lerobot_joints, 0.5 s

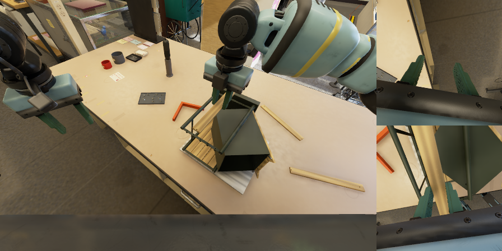R joints 118 26 -83 94 94 -98 -74, 508 -100 261, 0 0 -100, -62 -79 0, 25. L joints 121 64 -84 120 -81 99 -93, 418 296 270, 0 0 -100, -49 87 0, 56. Torso joints 427. Base. Head 0 52. Camera 177 -2 569, 62 0 -79, 0 -100 0
{"right_j1.pos": 117.7, "right_j2.pos": 25.9, "right_j3.pos": -82.8, "right_j4.pos": 93.9, "right_j5.pos": 93.6, "right_j6.pos": -98.3, "right_j7.pos": -73.6, "right_grip.pos": 23, "left_j1.pos": 121.2, "left_j2.pos": 63.5, "left_j3.pos": -83.7, "left_j4.pos": 120.2, "left_j5.pos": -81.2, "left_j6.pos": 98.9, "left_j7.pos": -93.0, "left_grip.pos": 51, "t1.pos": 426.8, "forward.pos": 0.0, "left.pos": 0.0, "turn_left.pos": 0.0, "pan.pos": -0.1, "tilt.pos": 52.0}

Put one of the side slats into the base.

{"right_j1.pos": 117.7, "right_j2.pos": 26.0, "right_j3.pos": -82.7, "right_j4.pos": 94.3, "right_j5.pos": 93.7, "right_j6.pos": -98.4, "right_j7.pos": -73.5, "right_grip.pos": 14, "left_j1.pos": 121.3, "left_j2.pos": 63.6, "left_j3.pos": -83.6, "left_j4.pos": 120.5, "left_j5.pos": -81.1, "left_j6.pos": 99.0, "left_j7.pos": -92.8, "left_grip.pos": 51, "t1.pos": 426.8, "forward.pos": -8.0, "left.pos": -8.8, "turn_left.pos": -0.8, "pan.pos": -0.1, "tilt.pos": 52.0}
